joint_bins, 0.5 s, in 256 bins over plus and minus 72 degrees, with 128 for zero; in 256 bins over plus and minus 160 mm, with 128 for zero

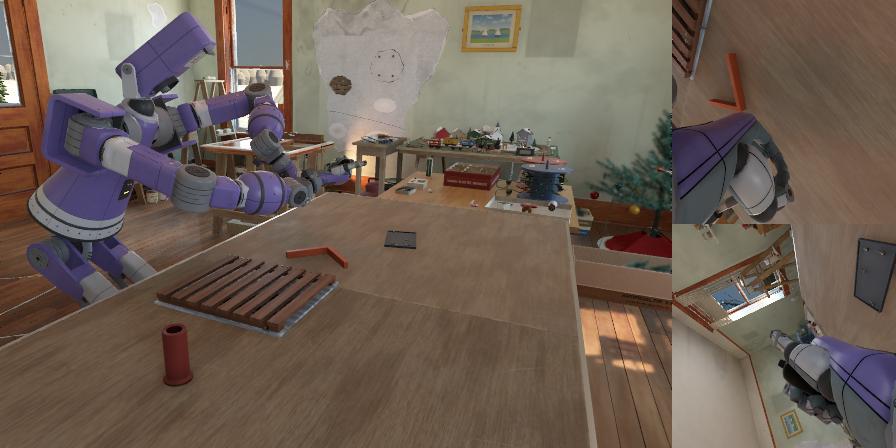R joints 103 12 -86 68 86 26 134, 683 142 1038, 16 66 73, 82 33 -48, 0, tips 67 95 79, 21 34 77, 5 29 63, -11 28 59. L joints 144 35 -123 116 55 -69 -11, 567 173 882, 56 68 -47, -27 68 68, 0, tips 17 -40 107, 19 -52 108, 6 -45 62, -10 -44 55. Torso joints 326. Base. Camera 903 -1244 1237, -17 94 -29, 98 18 2

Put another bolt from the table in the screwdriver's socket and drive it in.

128 128 128 128 128 128 128 0 128 128 128 128 128 128 128 128 128 128 128 128 128 129 128 128 128 129 127 0 128 128 128 128 128 128 128 128 128 128 128 128 128 128 128 128
